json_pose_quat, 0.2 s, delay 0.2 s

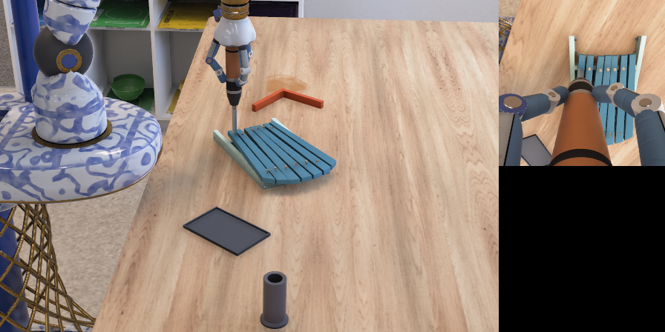R 365 248 182, -2 6 -100, 100 0 -2, 29, tips 0 -24 146, 20 9 145, -16 13 144. Base. Camera 531 -1468 903, -7 87 -48, 100 8 0
{"arm": {"position": [0.365, 0.248, 0.182], "rotation": [0.027, -0.706, -0.708, -0.014], "gripper": 0.029, "thumb": [0.000, -0.024, 0.146], "index": [0.020, 0.009, 0.145], "middle": [-0.016, 0.013, 0.144]}, "base": [0.000, 0.000, 0.000]}

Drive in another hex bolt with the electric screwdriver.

{"arm": {"position": [0.365, 0.248, 0.176], "rotation": [0.028, -0.706, -0.708, -0.014], "gripper": 0.014, "thumb": [0.000, -0.004, 0.136], "index": [-0.004, -0.004, 0.130], "middle": [0.005, -0.003, 0.129]}}
